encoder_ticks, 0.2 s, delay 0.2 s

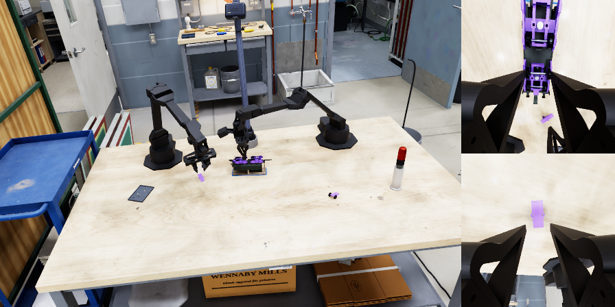R joints 38 12 110 6 77 16, 292 -262 62, -31 -12 -94, 35 -94 0, 32. L joints 68 46 40 0 93 -30, 266 -48 107, 0 0 -100, 99 -14 0, 32. Camera 1719 -132 1003, -85 1 -52, 7 99 -9
2482,2180,3295,2115,2928,2226,32,2825,2574,2506,2048,3111,1712,32

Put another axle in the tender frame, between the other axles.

2482,2180,3295,2115,2928,2226,32,2825,2573,2518,2048,3101,1711,29
